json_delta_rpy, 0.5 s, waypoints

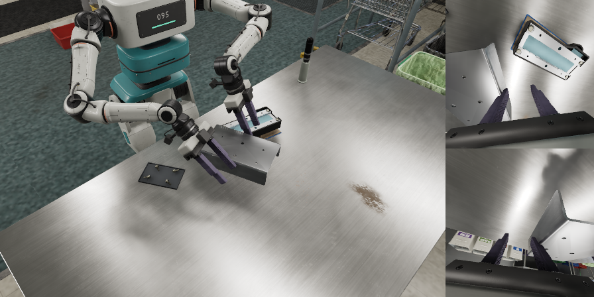R 688 -129 911, 66 32 -68, -45 89 -3, 60. L 581 75 910, 34 22 -91, -48 88 3, 60. Base. Camera 1253 -604 1745, -55 45 -70, 62 78 1

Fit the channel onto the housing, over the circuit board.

{"right": {"position": {"x": -6.4, "y": 10.9, "z": 2.8}, "rotation": {"roll": 1.5, "pitch": 0.1, "yaw": 1.1}, "grip": 0.50}, "left": {"position": {"x": 2.2, "y": -13.2, "z": 4.9}, "rotation": {"roll": -1.5, "pitch": -1.0, "yaw": -0.3}, "grip": 0.50}, "base": {"forward": -2.5, "left": 0.0, "turn_left": 3.1}}
